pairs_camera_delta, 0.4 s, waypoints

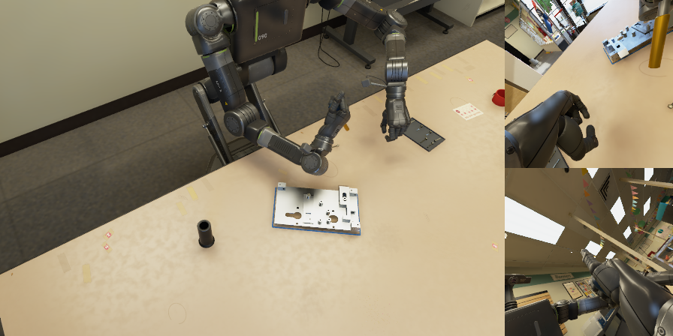R 235 -230 1220, -19 -95 26, 84 -29 -45, 0, tips 68 94 79, 21 44 82, 5 38 78, -11 33 73, -28 43 76. L 459 -109 1383, -3 65 76, -11 -76 65, 6, tips 18 -32 107, 18 -61 108, 7 -44 74, -10 -40 66, -22 -39 60. Base. Camera 1057, 0 -64 -77

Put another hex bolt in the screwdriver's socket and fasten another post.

R: position x=+24 y=-24 z=+33 rotation rx=+0.2 ry=+0.0 rz=-2.7 thumb thumb_x=-3 thumb_y=+1 thumb_z=+1 index index_x=+0 index_y=-1 index_z=-6 middle middle_x=+0 middle_y=+1 middle_z=-6 ring ring_x=+0 ring_y=+0 ring_z=-6 little little_x=+0 little_y=+0 little_z=-2 | L: position x=+70 y=-46 z=+38 rotation rx=+0.2 ry=-0.1 rz=+0.0 grip=+1 index index_x=+0 index_y=+0 index_z=+0 middle middle_x=+0 middle_y=+0 middle_z=+0 little little_x=+0 little_y=+0 little_z=-1 | base forward=+0 left=+0 turn_left=+0.0
